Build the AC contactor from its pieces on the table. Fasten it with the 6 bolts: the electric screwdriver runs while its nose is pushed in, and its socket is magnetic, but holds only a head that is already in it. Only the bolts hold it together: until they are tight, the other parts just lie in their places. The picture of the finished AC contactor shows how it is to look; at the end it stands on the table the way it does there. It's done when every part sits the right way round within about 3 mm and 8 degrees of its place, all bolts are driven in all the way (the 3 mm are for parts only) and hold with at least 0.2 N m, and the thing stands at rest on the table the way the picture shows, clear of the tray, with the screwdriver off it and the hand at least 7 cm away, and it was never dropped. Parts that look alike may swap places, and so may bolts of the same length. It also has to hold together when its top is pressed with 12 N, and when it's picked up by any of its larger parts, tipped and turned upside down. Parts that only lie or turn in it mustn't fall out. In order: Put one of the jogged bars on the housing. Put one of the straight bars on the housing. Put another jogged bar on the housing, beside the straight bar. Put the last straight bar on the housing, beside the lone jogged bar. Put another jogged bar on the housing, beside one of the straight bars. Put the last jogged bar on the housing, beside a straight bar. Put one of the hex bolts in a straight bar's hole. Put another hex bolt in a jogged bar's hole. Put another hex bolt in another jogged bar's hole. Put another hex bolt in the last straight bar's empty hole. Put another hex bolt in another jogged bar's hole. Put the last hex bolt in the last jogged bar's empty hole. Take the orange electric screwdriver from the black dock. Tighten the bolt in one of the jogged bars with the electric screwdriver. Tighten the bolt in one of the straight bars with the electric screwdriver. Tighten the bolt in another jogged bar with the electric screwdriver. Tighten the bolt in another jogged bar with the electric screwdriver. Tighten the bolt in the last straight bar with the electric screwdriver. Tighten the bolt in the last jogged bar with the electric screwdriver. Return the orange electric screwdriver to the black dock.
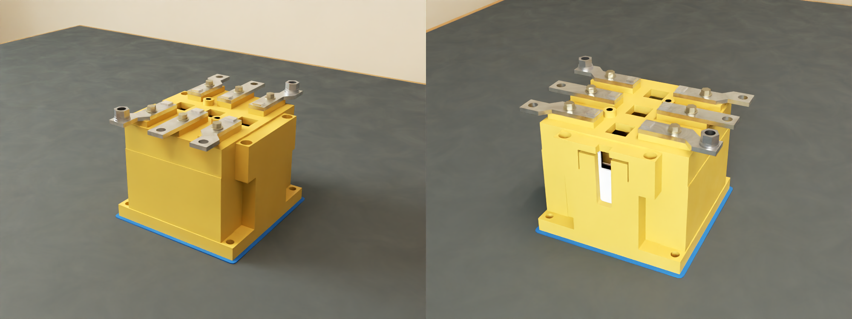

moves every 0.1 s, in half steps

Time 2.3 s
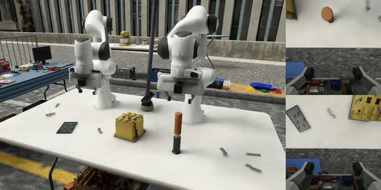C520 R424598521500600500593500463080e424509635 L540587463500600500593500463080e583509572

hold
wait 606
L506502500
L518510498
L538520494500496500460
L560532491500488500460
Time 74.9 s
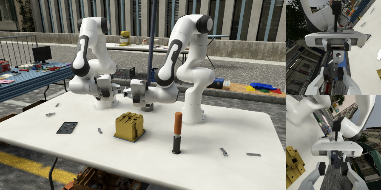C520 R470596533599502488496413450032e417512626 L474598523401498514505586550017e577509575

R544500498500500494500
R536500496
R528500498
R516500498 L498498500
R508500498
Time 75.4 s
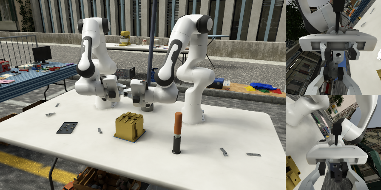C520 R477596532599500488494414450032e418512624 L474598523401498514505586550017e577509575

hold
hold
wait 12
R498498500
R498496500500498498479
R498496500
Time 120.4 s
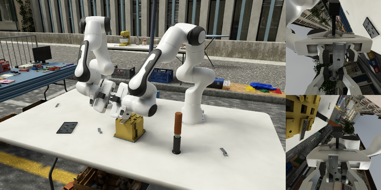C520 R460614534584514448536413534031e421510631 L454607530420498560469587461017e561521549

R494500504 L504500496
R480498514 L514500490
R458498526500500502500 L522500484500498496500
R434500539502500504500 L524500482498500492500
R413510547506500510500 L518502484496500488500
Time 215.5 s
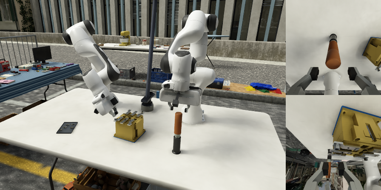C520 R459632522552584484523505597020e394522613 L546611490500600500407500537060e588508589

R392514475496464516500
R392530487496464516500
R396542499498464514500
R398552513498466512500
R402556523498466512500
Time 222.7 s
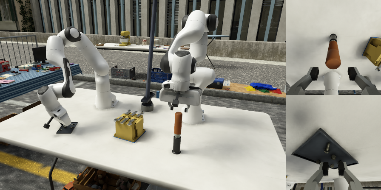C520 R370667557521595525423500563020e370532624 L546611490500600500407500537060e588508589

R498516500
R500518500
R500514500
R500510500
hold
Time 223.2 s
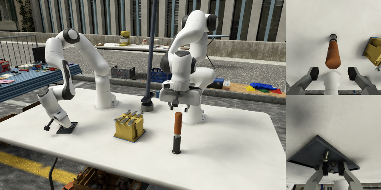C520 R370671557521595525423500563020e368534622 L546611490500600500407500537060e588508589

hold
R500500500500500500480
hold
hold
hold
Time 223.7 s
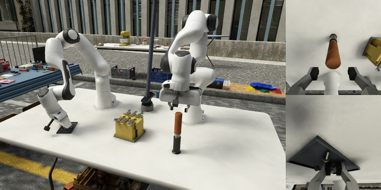C520 R370671557521595525423500563011e368534622 L546611490500600500407500537060e588508589

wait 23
R500490500
R500474500
R508464494502506502500
R522466484506512502500
R538472472510520504500
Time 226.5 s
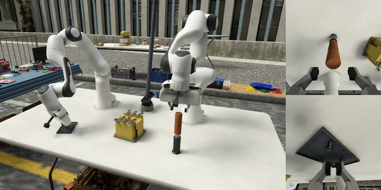C520 R372665555521594526426498567011e371530623 L546611490500600500407500537060e588508589

R548478463512528506500
R556484457514532508500
R558488455516532510500
R558490457516532510500
R556490457514534510500
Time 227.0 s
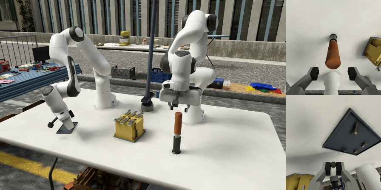C520 R386660545522592532449483584011e377531615 L545611490500600500407500537060e588508589

R556490459514534510500
R558490461514532510500
R554490463516532512500
R552490463516532512500
R552488465514532512500
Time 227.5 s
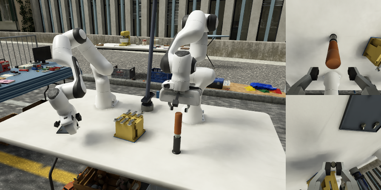C520 R400658534523590538479467592011e383533606 L546611490500600500407500537060e588508589

R550484467514532514500
R548482469516532514500
R548480471516532514500
R548480473516532514500
R548478475516532514500
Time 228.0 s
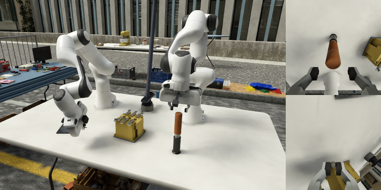C520 R414653526524587543513453588011e390535599 L546611490500600500407500537060e588508589

R546478478516532514500
R546476478516530516500
R546474478516530516500
R546474480516530516500
R544474482516530516500
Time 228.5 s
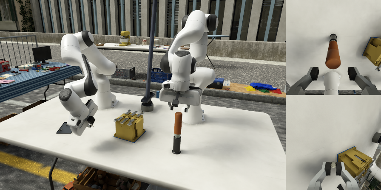C520 R426647521525584548544446571011e396536594 L546611490500600500407500537060e588508589

R546476484516530516500
R544476486518530518500
R544476488518530518500
R546476490516528518500
R548476493516528518500
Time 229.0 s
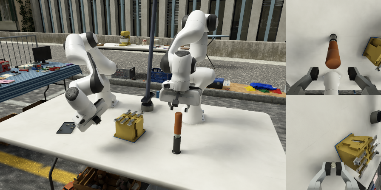C520 R437640517526580554570446546011e403538591 L546611490500600500407500537060e588508589

R550478495518528520500
R552480499518528520500
R554482501518528520500
R554484503516528520500
R556486505518528520500
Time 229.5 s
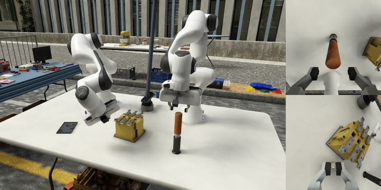C520 R451635517526576559589457517011e410539588 L546611490500600500407500537060e588508589

R558486507518526520500
R558488509518526522500
R560488509516526522500
R560490511518526522500
R562494513518526522500
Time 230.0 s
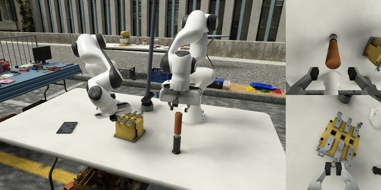C520 R467632519526572564596476488011e417541586 L546611490500600500407500537060e588508589

R562498513518526522500
R566502515516524522500
R556510513514520520500
R546518512512516514500
R526524508508510508500
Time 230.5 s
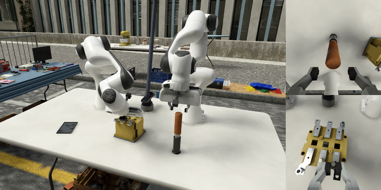C520 R482634523527568569594498466011e424544584 L545611490500600500407500537060e588508589

R512524504502504504500
R502516500
R500508500
R500502500500502500500
hold
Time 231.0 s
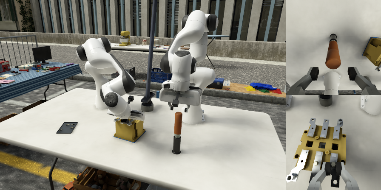C520 R483637523527567569593500464011e424545583 L546611490500600500407500537060e588508589

hold
hold
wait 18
R500504500
R500506500
R498506500
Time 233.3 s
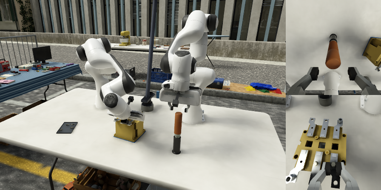C520 R483638523527567569593500463011e424546582 L546611490500600500407500537060e588508589

R500504500
R500504500
R500504500
hold
hold
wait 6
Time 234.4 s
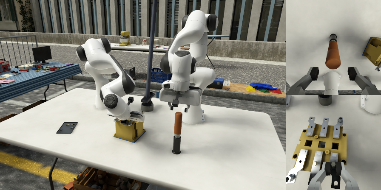C520 R483639523527567569593500463011e424546582 L546611490500600500407500537060e588508589

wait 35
R500500500506500498500
R500502498514500496500
R498504498518500494500
R498504498518500494500
R498502498512500494515
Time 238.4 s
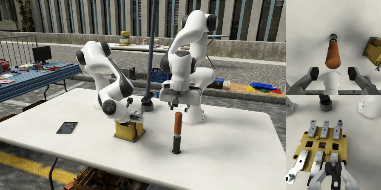C520 R483639523529559575593501463011e424552579 L546611490500600500407500537060e588508589

R500502500506500496509
hold
hold
R498494498
R496480492
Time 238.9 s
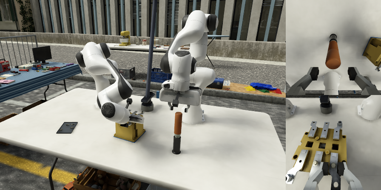C520 R483639523530556577593500463020e424554578 L546611490500600500407500537060e588508589

R486468492
R472464498498502502500
R446468509498506502500
R422474523498510504500
R406484531496512504500
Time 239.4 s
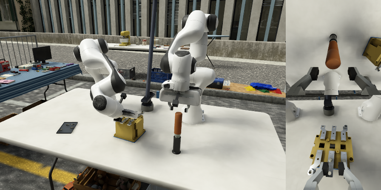C520 R472631524532558575592501460020e419545583 L546611490500600500407500537060e588508589

R402492535496512504500
R398502537496514504500
R398508541496514504500e461452548
R400514541494514504500
R402522539494516506500
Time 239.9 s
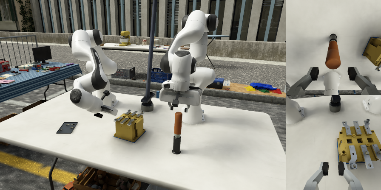C520 R446632534540562568586502449020e409531595 L546611490500600500407500537060e588508589

R406532539496518506500
R408540541496518504500
R410546541496518504500
R412548539494518506500
R412546539494518504500
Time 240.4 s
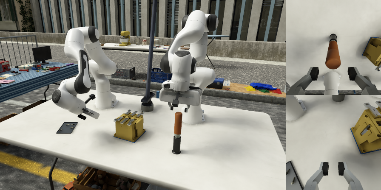C520 R421643544548566558576502435020e403526602 L546611490500600500407500537060e588508589

R410544541496516504500
R406538541496516504500
R406534543496516504500
R404530543498514504500
R404528543498512502500
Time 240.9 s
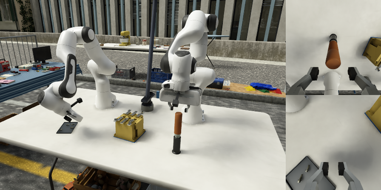C520 R397652555554569548565501424020e395526606 L546611490500600500407500537060e588508589

R404528543498512502500
R404532541498512502500
R418536535498510502500
R436540529498508502500
R460538520
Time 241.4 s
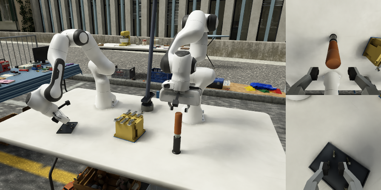C520 R374661565558570541558500418020e385530607 L546611490500600500407500537060e588508589

R482532510500502502500
R496520500
hold
hold
R502498500500500500500
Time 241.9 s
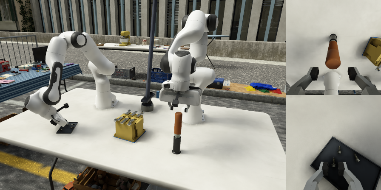C520 R372666566558571540557501418020e383533605 L545611490500600500407500537060e588508589

hold
R500500500
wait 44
R500506500500502500500
R502514500500504500500
R502518500
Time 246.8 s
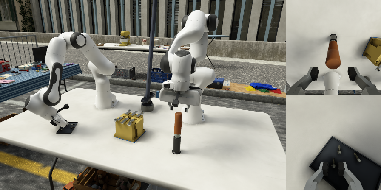C520 R372668566559571539555501417020e383534605 L546611490500600500407500537060e588508589

R502516500
R500510500
R500506500
hold
R500502500
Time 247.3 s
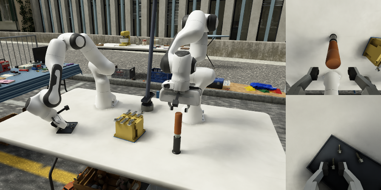C520 R372670566559571539555500417020e382535604 L546611490500600500407500537060e588508589

R500500500500500500480
hold
hold
hold
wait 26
R500488500
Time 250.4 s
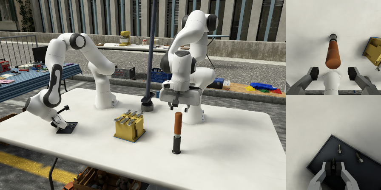C520 R372670566559571539555500417011e382535604 L546611490500600500407500537060e588508589

R502472500
R512454496494496498500
R528446492486490496500
R546446488480484494500
R558450487474480492500
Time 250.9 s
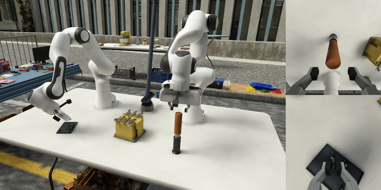C520 R379657565558573536562489422011e388527610 L546611490500600500407500537060e588508589

R566458485472478492500
R566462485472476494500
R568466487472476494500
R566468487470476494500
R564472487472476494500
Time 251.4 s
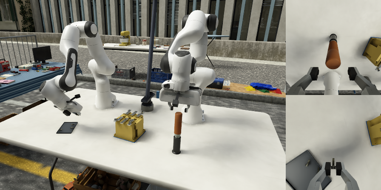C520 R397648561555578529576467444011e399518618 L546611490500600500407500537060e588508589

R564476485472476494500
R564478485472476496500
R562478487472476496500
R560480489472474496500
R558482489472474498500
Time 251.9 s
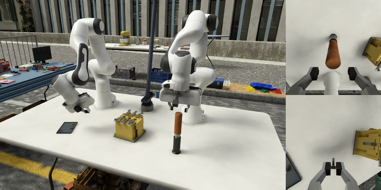C520 R413643557553582521584453474011e409513624 L546611490500600500407500537060e588508589

R560484489474474498500
R560486487474474498500
R558488487474474498500
R556488489474474500500
R556488491474472500500
